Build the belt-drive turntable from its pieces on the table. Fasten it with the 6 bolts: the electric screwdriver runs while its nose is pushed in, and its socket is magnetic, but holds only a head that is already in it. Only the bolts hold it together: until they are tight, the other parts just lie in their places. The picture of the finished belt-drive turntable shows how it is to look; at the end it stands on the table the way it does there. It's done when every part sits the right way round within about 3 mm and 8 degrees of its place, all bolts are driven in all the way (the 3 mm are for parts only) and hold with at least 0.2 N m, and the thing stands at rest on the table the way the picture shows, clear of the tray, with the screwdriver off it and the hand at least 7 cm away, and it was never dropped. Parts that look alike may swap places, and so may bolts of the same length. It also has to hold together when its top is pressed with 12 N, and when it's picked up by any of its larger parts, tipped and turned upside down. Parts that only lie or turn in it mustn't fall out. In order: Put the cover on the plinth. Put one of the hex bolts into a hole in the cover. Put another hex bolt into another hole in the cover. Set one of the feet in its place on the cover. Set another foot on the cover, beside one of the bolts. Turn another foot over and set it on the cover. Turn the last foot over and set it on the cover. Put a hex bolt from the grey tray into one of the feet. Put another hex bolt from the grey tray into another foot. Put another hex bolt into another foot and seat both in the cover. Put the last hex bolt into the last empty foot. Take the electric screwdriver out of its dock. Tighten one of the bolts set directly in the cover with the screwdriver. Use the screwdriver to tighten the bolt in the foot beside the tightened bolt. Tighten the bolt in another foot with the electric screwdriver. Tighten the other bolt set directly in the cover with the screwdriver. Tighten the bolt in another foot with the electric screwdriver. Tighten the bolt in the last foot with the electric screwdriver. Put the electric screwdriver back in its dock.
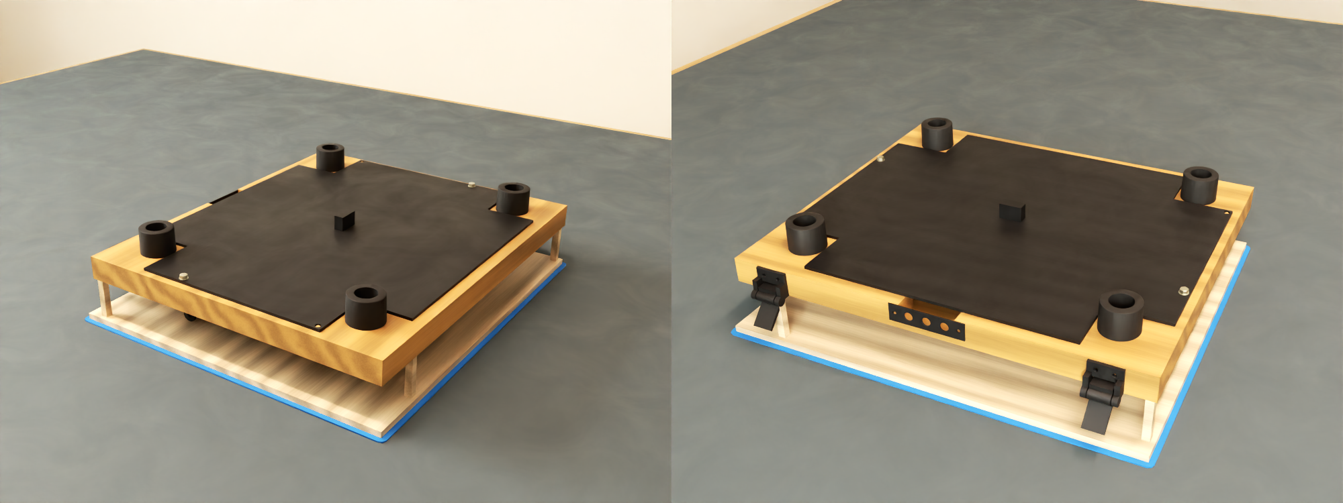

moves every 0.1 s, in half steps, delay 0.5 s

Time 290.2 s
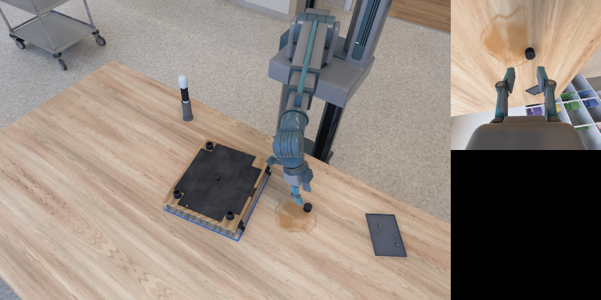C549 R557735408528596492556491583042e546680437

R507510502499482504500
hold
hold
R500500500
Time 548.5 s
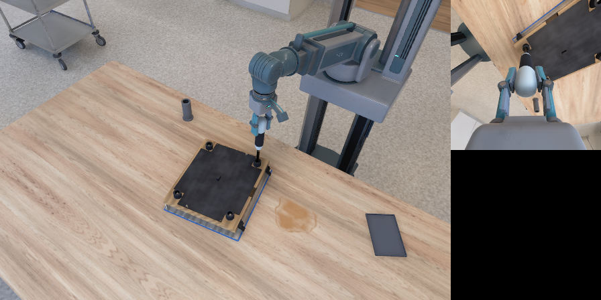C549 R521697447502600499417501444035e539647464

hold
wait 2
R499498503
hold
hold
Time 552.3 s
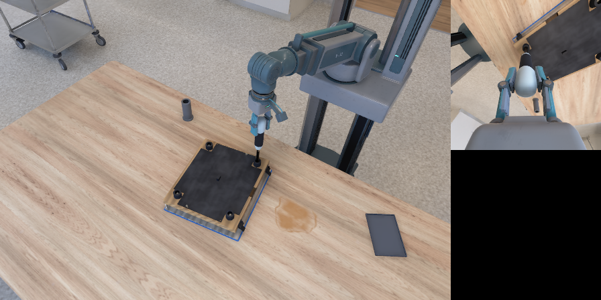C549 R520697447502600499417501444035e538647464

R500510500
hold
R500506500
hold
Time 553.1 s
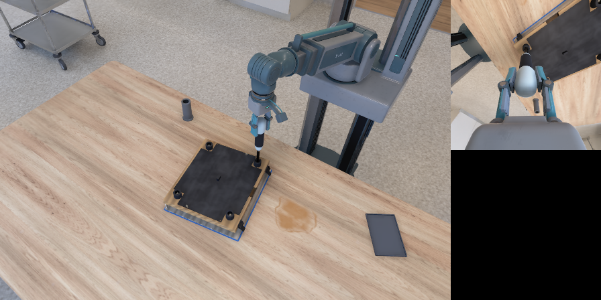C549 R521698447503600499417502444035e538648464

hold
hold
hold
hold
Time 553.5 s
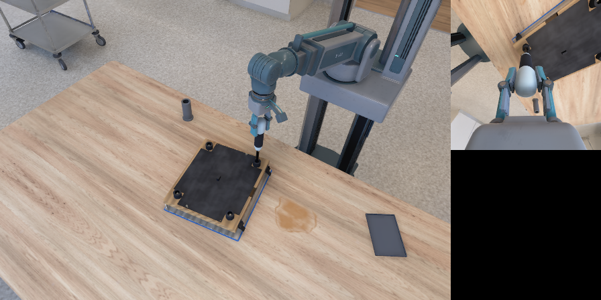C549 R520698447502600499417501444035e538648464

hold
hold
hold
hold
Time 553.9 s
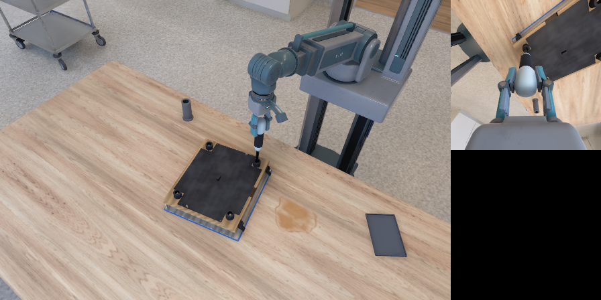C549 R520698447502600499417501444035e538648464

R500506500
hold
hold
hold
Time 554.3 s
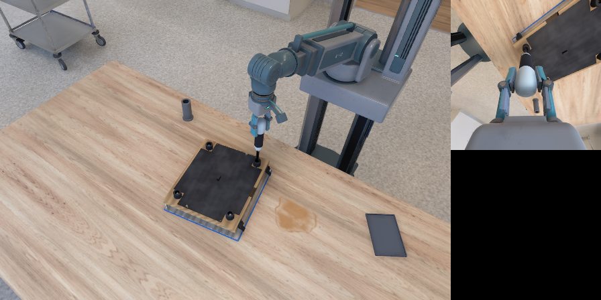C549 R520699447502600499417501444035e538648464

hold
hold
hold
R500506500
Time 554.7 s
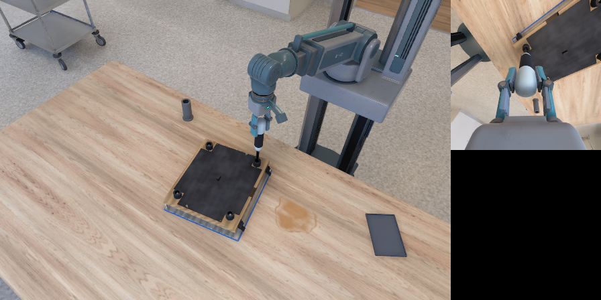C549 R520699447502600499417501444035e538648464

hold
R500508500
hold
hold
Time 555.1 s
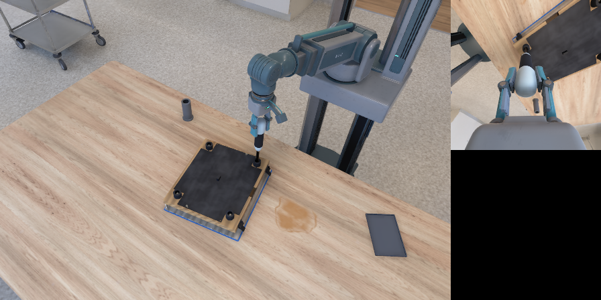C549 R520699447502600499417501444035e538648464

hold
hold
hold
hold
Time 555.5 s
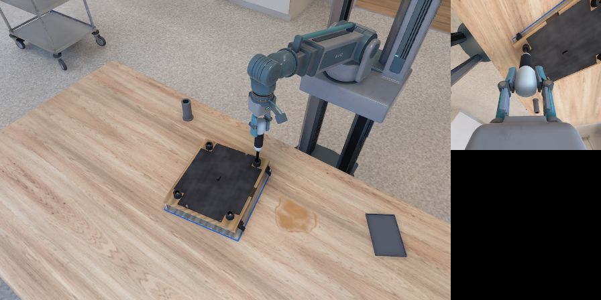C549 R520699447502600499417501444035e538648464

R500506500
R500508500
hold
R500506500
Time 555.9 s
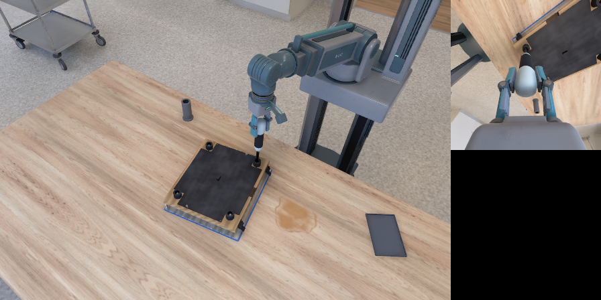C549 R520699447502600499417501444035e538649464

hold
hold
hold
hold
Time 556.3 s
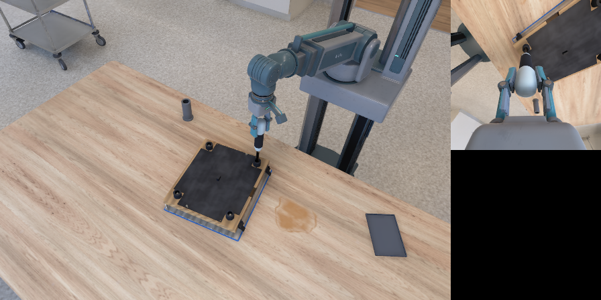C549 R520699447502600499417501444035e538649464

hold
R502506499
hold
hold
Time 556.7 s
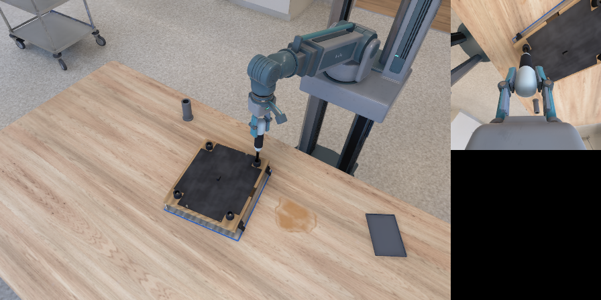C549 R520699447502600499417501444035e538649464

R500506500
hold
hold
hold
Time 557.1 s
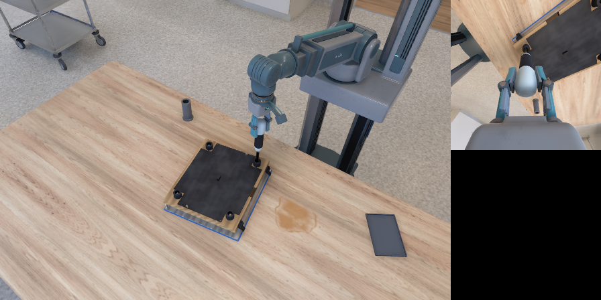C549 R520700447502600499418501443035e538649464

hold
hold
hold
R500504500
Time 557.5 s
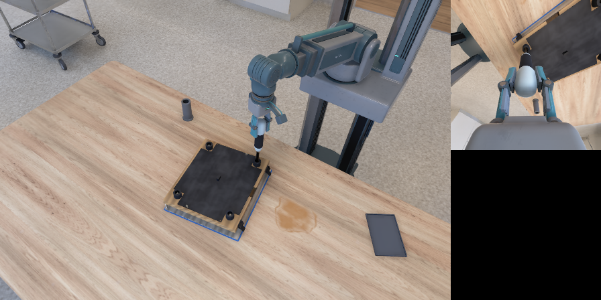C549 R520700447502600499418501443035e538649464

R500498500
R500492500
R500486500
R500482500
R500464500
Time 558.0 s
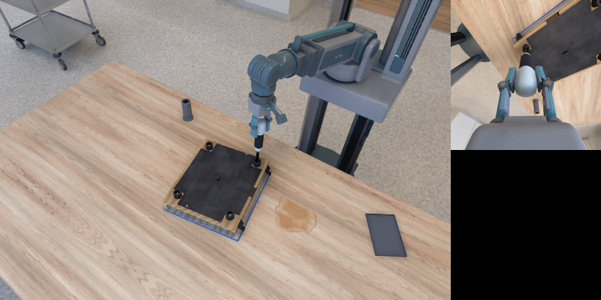C549 R520700447502600499417501444035e538649464

R498452494
R482454462
R463464426
R447480396
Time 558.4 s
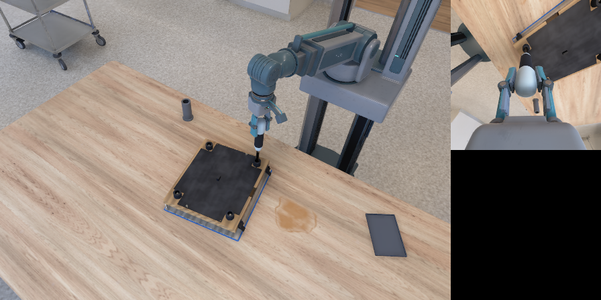C549 R520699447502600499417502444035e538648464

R442492381
R441500377
R439504378
R439504379
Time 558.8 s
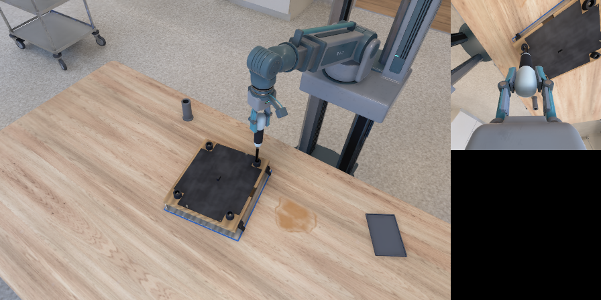C549 R519691444502600499417501444035e537643463

R443502383
R446498392
R448498404
R461504427
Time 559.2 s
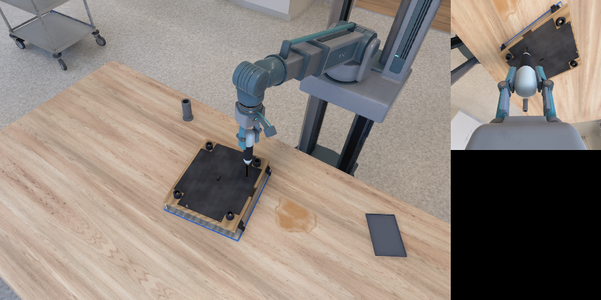C549 R509690424502600500417502444035e527640444

R475510449
R489508474
hold
hold
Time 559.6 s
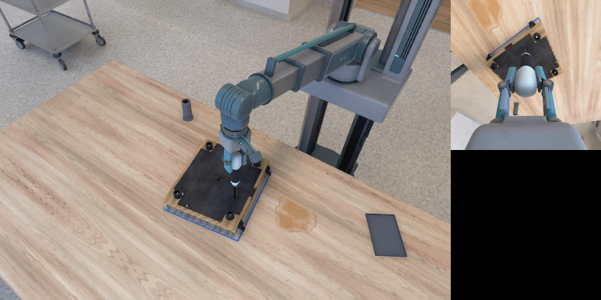C549 R499691404502600500417502444035e516640424

R500498500
hold
hold
hold
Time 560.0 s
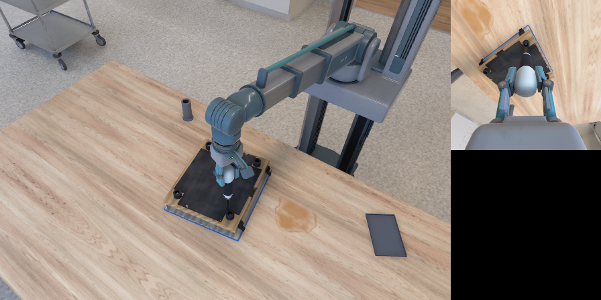C549 R494693395502600499417501444035e511641414

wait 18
R500500500
R503504497
R505506496
R506508494
R507506495
R507506495
R505506496
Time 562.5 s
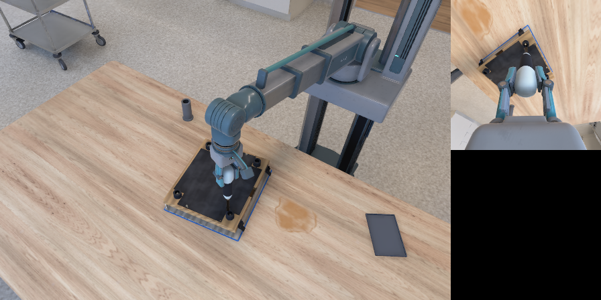C549 R494693395502600499417501444035e510641414

R502506499
R502504499
R500504500
hold
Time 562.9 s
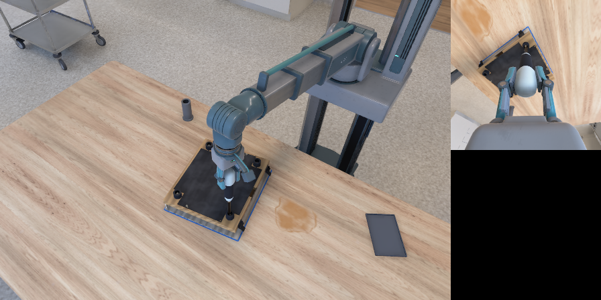C549 R495694394502600499417501444035e511642413

R500502500
R501502502
R503502501
hold
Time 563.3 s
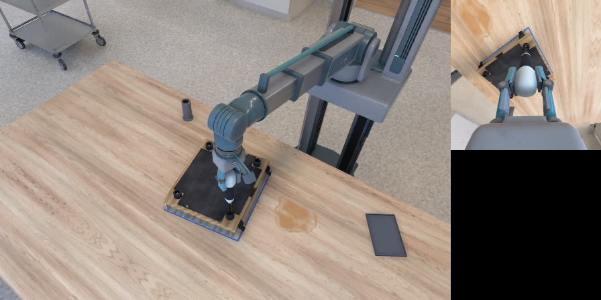C549 R496696394502600499417501444035e512643413

R502500499
R500502500
R500502500
R500498500
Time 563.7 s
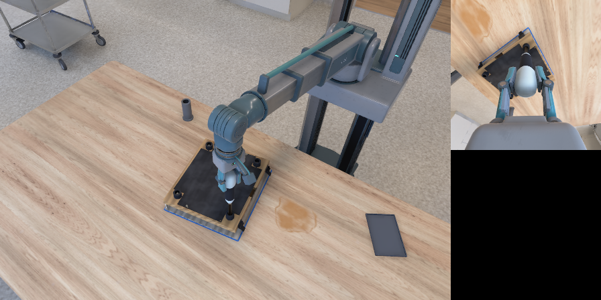C549 R496697394502600499417501444035e512644413

hold
hold
hold
hold
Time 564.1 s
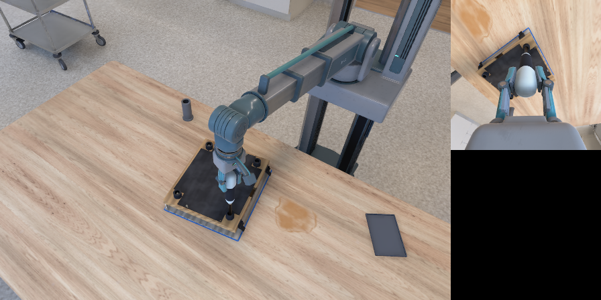C549 R496697394502600499417501444035e512645413

hold
hold
hold
hold
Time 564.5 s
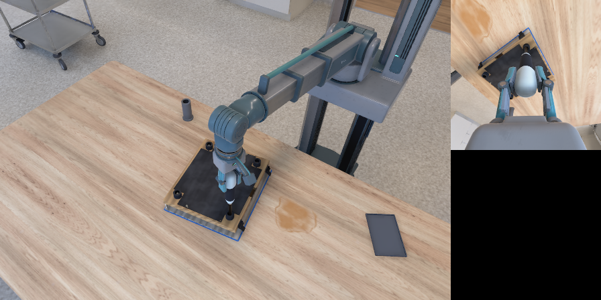C549 R496697394502600499417501444035e512645413

R502502499
R502504499
R502508499
R502510499
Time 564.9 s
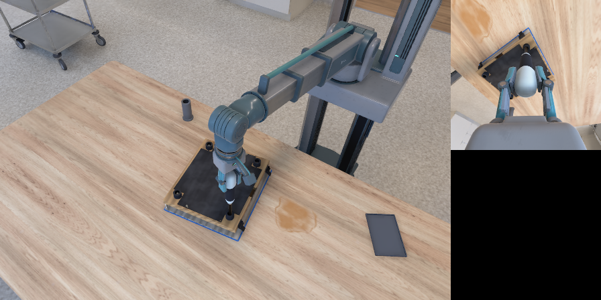C549 R496697394502600499417501444035e512645413

hold
R500506500
R498502501
hold
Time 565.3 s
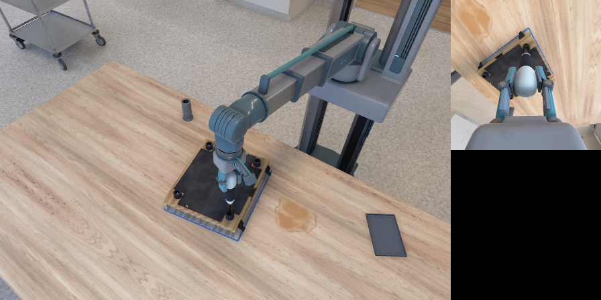C549 R496697394502600499417501444035e512645413

R497500499
R497500499
hold
hold
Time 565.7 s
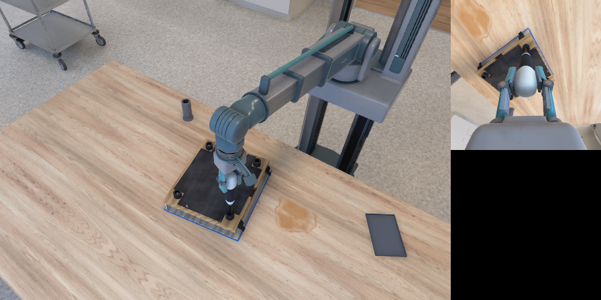C549 R496698394502600499417501444035e512645413

hold
hold
hold
hold
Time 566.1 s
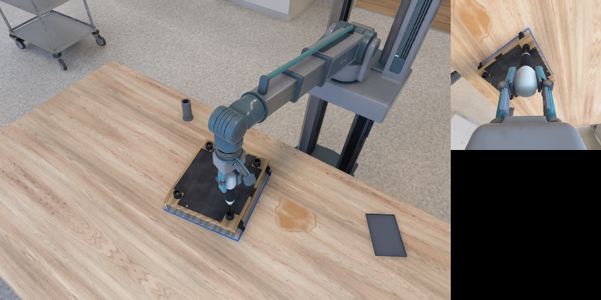C549 R496697394502600499417501444035e512645413

hold
hold
hold
hold
hold
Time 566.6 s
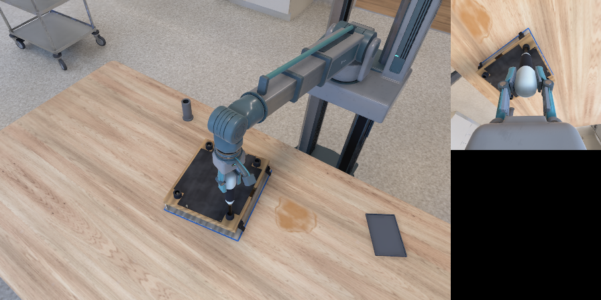C549 R496697394502600499417502444035e512645413

hold
R498500501
hold
R496498501
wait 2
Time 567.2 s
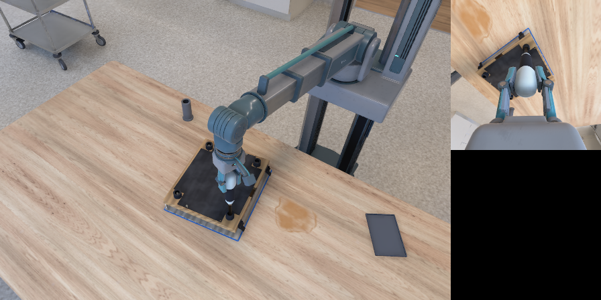C549 R496697394502600499417502444035e511645413

hold
hold
hold
hold
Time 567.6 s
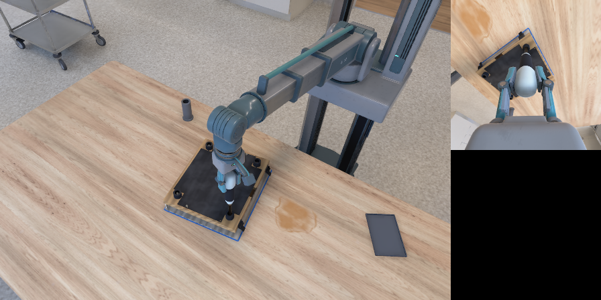C549 R495697394503600499417502444035e511645413

hold
hold
hold
R500502500
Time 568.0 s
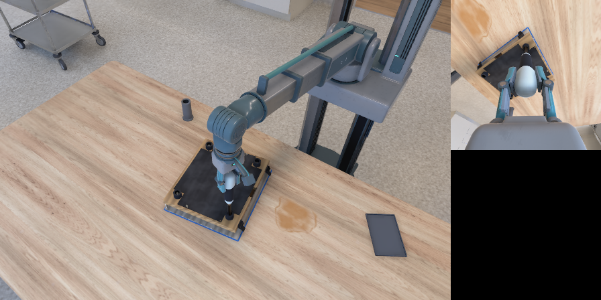C549 R495697394502600499417501444035e511645413

R502506499
R502510499
R502512499
R500512500
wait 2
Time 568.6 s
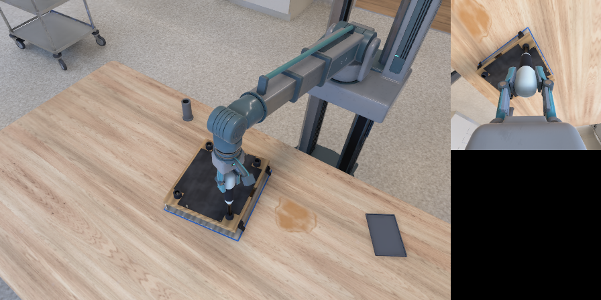C549 R495697394502600499417501444035e511645413

R499508498
hold
R499510498
hold
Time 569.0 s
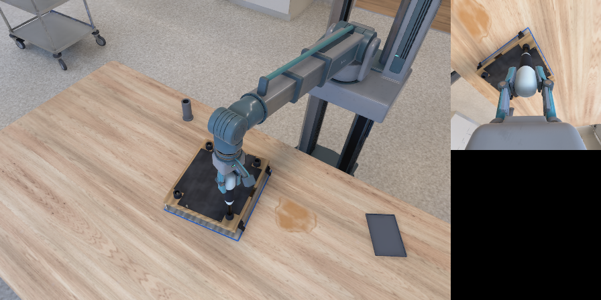C549 R495698394502600499417501444035e511646413

hold
R500508500
hold
R500508500
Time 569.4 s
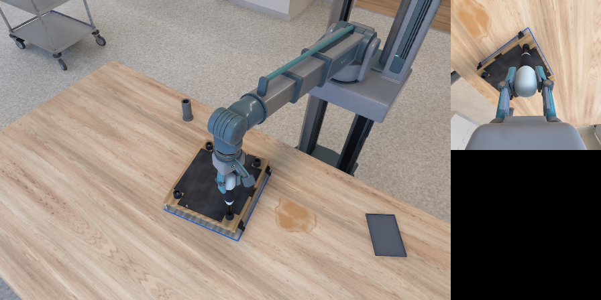C549 R495698394502600500417501444035e511646413

R500510500
hold
hold
hold
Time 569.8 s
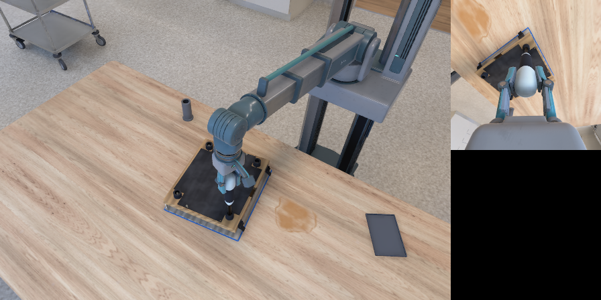C549 R495699394502600500417502444035e511646413

hold
hold
hold
hold
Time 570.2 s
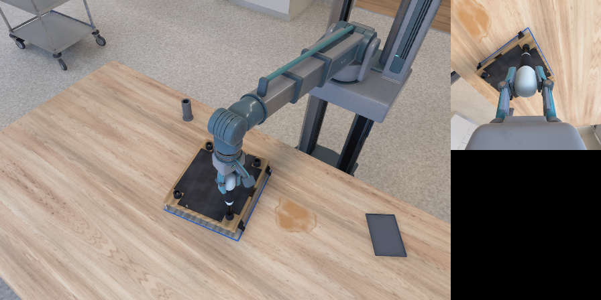C549 R495699394502600499417501444035e511646413

hold
hold
hold
hold
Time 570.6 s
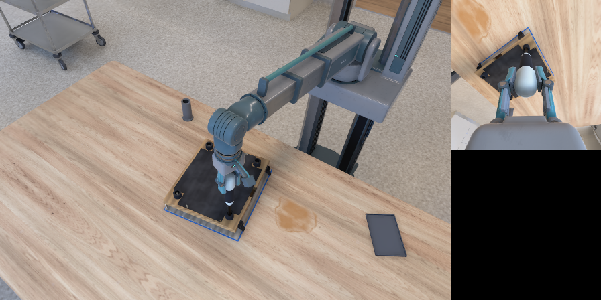C549 R495699394502600499417501444035e511646413

hold
R500510500
hold
hold
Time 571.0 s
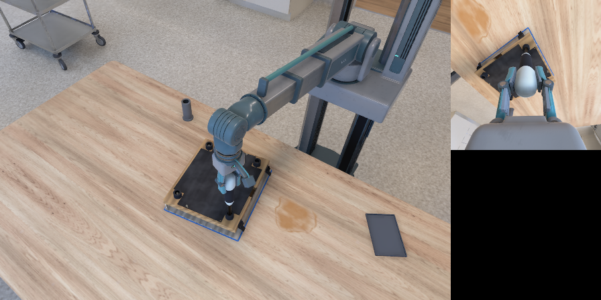C549 R495699394502600499417501444035e511646413

hold
hold
hold
R499508498
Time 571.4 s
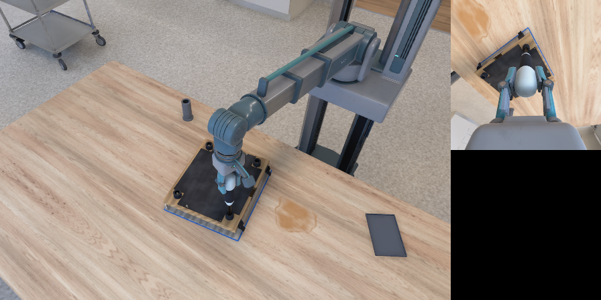C549 R495699394502600499417501444035e511647413

R499510498
hold
hold
hold
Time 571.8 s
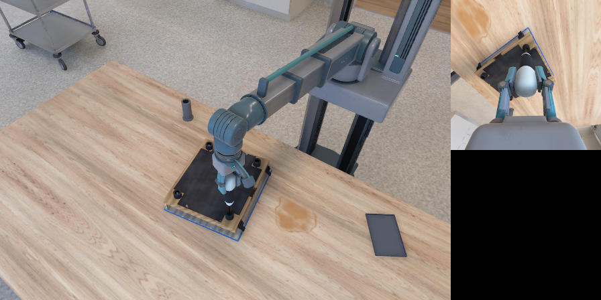C549 R495699394502600499417501444035e511647413

hold
hold
hold
hold
